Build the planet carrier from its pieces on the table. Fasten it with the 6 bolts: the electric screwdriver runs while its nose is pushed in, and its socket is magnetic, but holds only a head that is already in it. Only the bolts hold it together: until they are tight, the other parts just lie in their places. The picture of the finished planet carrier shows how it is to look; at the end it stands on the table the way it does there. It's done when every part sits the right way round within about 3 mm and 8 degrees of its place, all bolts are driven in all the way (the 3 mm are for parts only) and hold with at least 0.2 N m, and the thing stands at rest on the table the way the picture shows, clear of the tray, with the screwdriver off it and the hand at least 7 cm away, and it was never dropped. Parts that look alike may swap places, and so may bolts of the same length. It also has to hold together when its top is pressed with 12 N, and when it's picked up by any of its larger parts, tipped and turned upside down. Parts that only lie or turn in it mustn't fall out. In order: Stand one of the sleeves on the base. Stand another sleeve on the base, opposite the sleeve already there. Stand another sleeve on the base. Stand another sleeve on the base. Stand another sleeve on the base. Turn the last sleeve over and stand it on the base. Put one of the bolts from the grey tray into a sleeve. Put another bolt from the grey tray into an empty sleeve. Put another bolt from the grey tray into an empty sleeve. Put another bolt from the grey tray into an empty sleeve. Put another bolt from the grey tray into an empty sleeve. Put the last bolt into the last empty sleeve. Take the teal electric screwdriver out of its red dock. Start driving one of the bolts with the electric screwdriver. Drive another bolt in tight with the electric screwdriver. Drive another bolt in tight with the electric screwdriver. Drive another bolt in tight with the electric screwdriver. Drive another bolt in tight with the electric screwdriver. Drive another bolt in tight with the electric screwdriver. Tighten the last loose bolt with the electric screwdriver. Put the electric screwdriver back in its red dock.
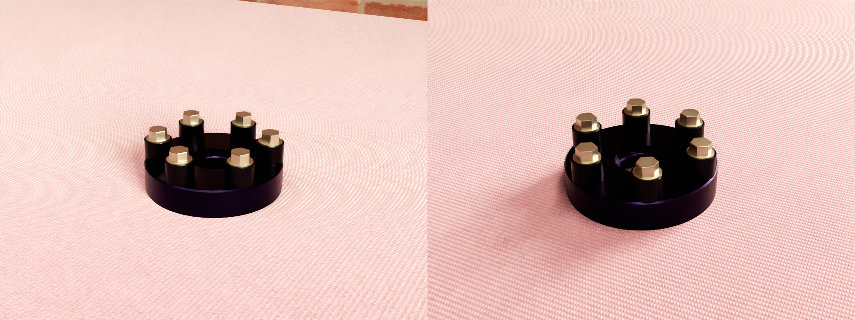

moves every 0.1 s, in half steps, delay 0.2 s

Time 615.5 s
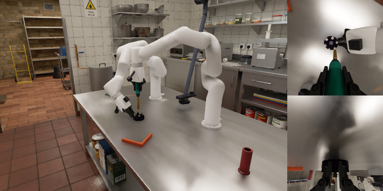C518 R476639568563573476536500593016e485523646 L487592573500600500416500554033e586508538

hold
hold
hold
hold
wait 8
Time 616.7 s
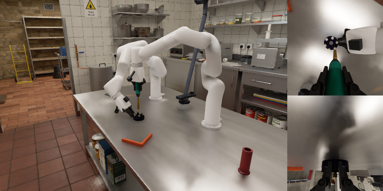C518 R476639568563573476536500593016e485523646 L487592573500600500416500554033e586508538

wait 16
L498498499500498500500
L497504497500490500500
L495510494500482500500
L496512493500478500500
L495510494500480500500
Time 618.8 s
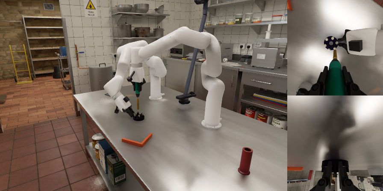C518 R476639568563573476536500593016e485523646 L487593573500600500414500550033e585508538

L497506497500488500500
L501506498
hold
L500500500
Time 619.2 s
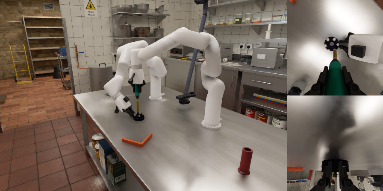C518 R476639568563573476536500593016e485523646 L486596572501600500408500540033e584509538

L500500500
hold
hold
hold
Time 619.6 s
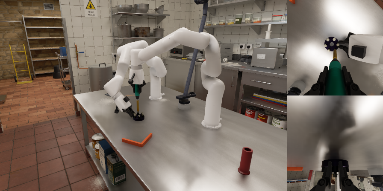C518 R476639568563573476536500593016e485523646 L486596572501600500408500540033e584509538

hold
hold
hold
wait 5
L500502500
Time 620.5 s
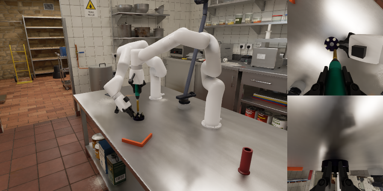C518 R476639568563573476536500593016e485523646 L486596572500600500408500540033e584509538

hold
L500504500
L500504500
hold
hold
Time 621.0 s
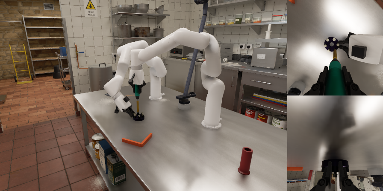C518 R476639568563573476536500593016e485523646 L486597572500600500408500540033e584509538

hold
L500502500
hold
hold
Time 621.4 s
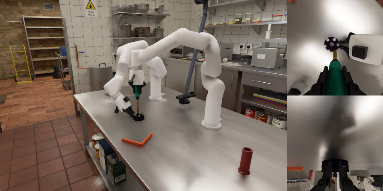C518 R476639568563573476536500593016e485523646 L486597572500600500408500540033e584509538

L500500500
hold
L500502500
L500504500
hold
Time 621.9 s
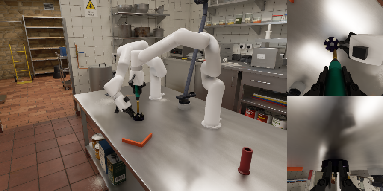C518 R476639568563573476536500593016e485523646 L486598572500600500408500540033e584509538

hold
L500504500
hold
hold
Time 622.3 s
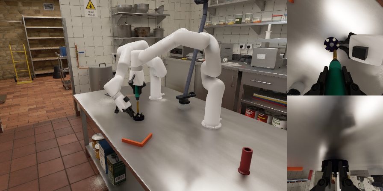C518 R476639568563573476536500593016e485523646 L486598572500600500408500540033e584509538

hold
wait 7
L502506499
L504508499
hold
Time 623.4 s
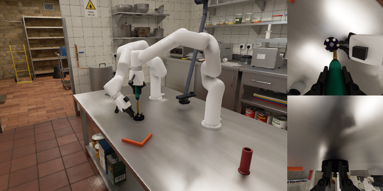C518 R476639568563573476536500593016e485523646 L486598572500600500408500540033e584509538

L504508499
hold
L502510499
L502510499
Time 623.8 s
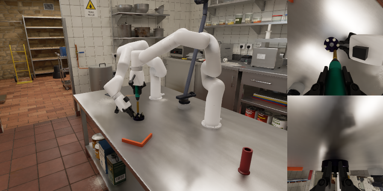C518 R476639568563573476536500593016e485523646 L486598572500600500408500540033e584509538

hold
hold
L502510499
hold
